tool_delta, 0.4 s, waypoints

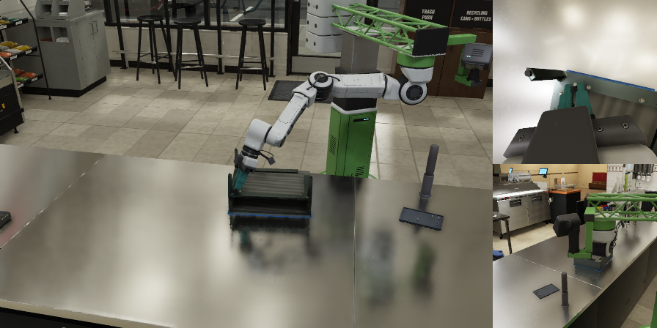R -37 863 1525, -36 91 -21, -30 10 95, 11. Base. Camera 965, 0 45 89, 100 1 0

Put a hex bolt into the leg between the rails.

R503500492500500500501 B500500500
